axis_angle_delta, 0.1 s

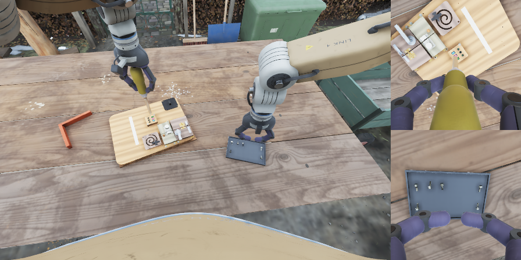R 381 -205 76, -3 -12 -99, -21 -97 12, 12, tips 0 -15 130, 0 14 131. L 506 176 207, -2 3 -100, 18 98 2, 22, tips 0 19 145, 0 -19 146. Base. Head 0 57. Camera 94 -2 591, 54 0 -84, 0 -100 0

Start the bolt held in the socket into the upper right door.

right position: 0.0 -0.1 0.0; gripper: 1.3; thumb: 0.0 0.0 0.0; index: 0.0 0.1 0.0
left position: 0.0 -0.1 0.1; gripper: 0.7; thumb: 0.0 -2.9 -1.5; index: 0.0 4.2 -2.4
base: 0.2 -2.7 -0.5
